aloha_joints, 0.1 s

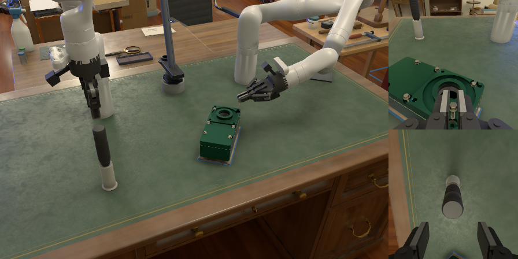R joints -15 16 -7 89 2 75 97, 475 -401 301, 0 0 -100, -100 0 0, 54. L joints -50 72 -60 117 -18 39 120, 388 126 150, -16 -93 -33, -99 17 2, 8. Camera 1319 -482 829, -73 32 -60, 40 91 0
[-0.876, 1.251, -1.046, 2.035, -0.308, 0.674, 2.102, 0.10, -0.262, 0.285, -0.125, 1.545, 0.041, 1.313, 1.700, 0.63]

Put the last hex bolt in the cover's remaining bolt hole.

[-0.879, 1.271, -1.055, 2.035, -0.301, 0.667, 2.122, 0.08, -0.262, 0.285, -0.125, 1.545, 0.041, 1.313, 1.700, 0.63]
